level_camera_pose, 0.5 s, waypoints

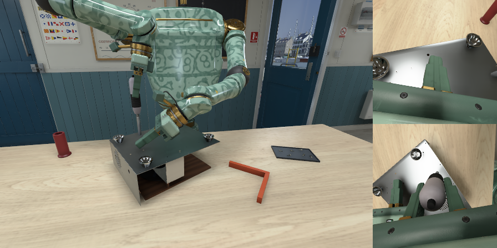R -173 107 591, -21 97 -10, -24 5 97, 31. L -138 232 462, -81 57 -14, -16 0 99, 0. Base. Camera 364, 0 35 94, 100 1 0
R457527398479597490476505597031 L465558366419557486484500599000 B500500500

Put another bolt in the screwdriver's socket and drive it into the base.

R457527398478597489476505597021 L465558365
